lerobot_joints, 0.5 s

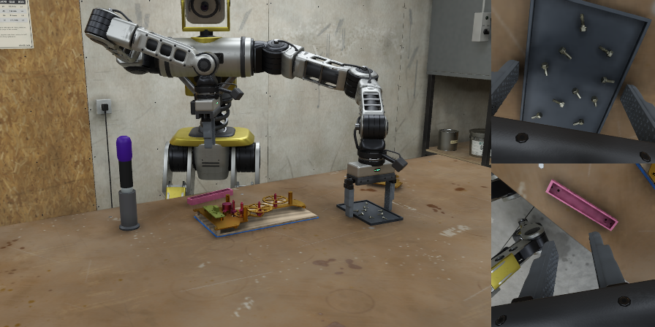R joints 109 6 -110 100 -73 68 2, 364 41 157, 0 2 -100, 100 -8 0, 34. L joints 65 59 -79 67 -98 75 33, 484 453 13, 0 1 -100, 44 -90 0, 107. Torso joints 373. Base. Camera 1706 198 450, -97 -4 -25, -4 100 -1
{"right_j1.pos": 109.4, "right_j2.pos": 6.2, "right_j3.pos": -110.3, "right_j4.pos": 100.2, "right_j5.pos": -72.9, "right_j6.pos": 68.5, "right_j7.pos": 1.8, "right_grip.pos": 31, "left_j1.pos": 64.6, "left_j2.pos": 59.2, "left_j3.pos": -78.6, "left_j4.pos": 66.7, "left_j5.pos": -98.0, "left_j6.pos": 75.2, "left_j7.pos": 33.2, "left_grip.pos": 98, "t1.pos": 372.9, "forward.pos": 0.0, "left.pos": 0.0, "turn_left.pos": 0.0}

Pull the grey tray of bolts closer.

{"right_j1.pos": 109.4, "right_j2.pos": 6.2, "right_j3.pos": -110.3, "right_j4.pos": 100.3, "right_j5.pos": -72.9, "right_j6.pos": 68.4, "right_j7.pos": 1.8, "right_grip.pos": 31, "left_j1.pos": 64.6, "left_j2.pos": 59.2, "left_j3.pos": -78.5, "left_j4.pos": 66.7, "left_j5.pos": -98.1, "left_j6.pos": 75.2, "left_j7.pos": 33.2, "left_grip.pos": 78, "t1.pos": 372.9, "forward.pos": 0.0, "left.pos": 0.0, "turn_left.pos": 0.0}
